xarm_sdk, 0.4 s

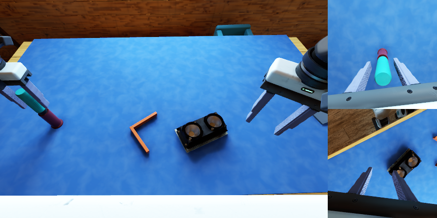R 340 -261 246, 0 0 -100, 53 85 0, 60. L 473 462 146, -1 0 -100, 3 -100 0, 66. Base. Head 0 56. Camera 141 0 605, 56 0 -83, 0 -100 0
right.set_servo_cartesian([339.8, -260.5, 245.8, -179.8, -0.2, 148.0])
right.set_gripper_position(401)
left.set_servo_cartesian([473.3, 461.5, 146.5, 179.8, 0.6, 1.9])
left.set_gripper_position(440)
base.move(0.0, 0.0, 0.0)
head.move(-0.1, 56.0)

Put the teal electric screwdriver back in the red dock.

left.set_servo_cartesian([473.7, 461.5, 189.1, 179.8, 0.6, 1.9])
